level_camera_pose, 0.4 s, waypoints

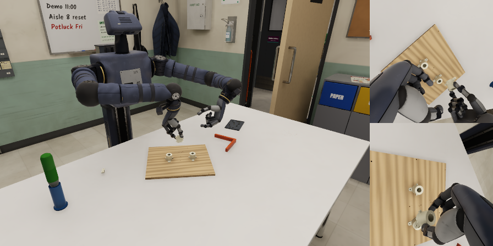R -34 472 914, 50 87 -6, -71 45 54, 13, tips 15 27 124, 15 66 125, 7 45 63, -11 43 56, -22 42 51. L 77 410 964, -95 22 -21, -26 -94 21, 26, tips 15 -18 124, 15 -76 125, 7 -43 74, -10 -40 66, -22 -39 60. Camera 624, 0 41 91, 100 0 0
R491618479550587494429545554013t500500500i500500500m500500500r500500500l500500500 L519603491405522479474406521026t500500500i500500500m500500500r500500500l500500500

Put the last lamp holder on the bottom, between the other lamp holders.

R493632483528596506445511582000t501512497i502490498m500500501 L526599501409542495464429560026
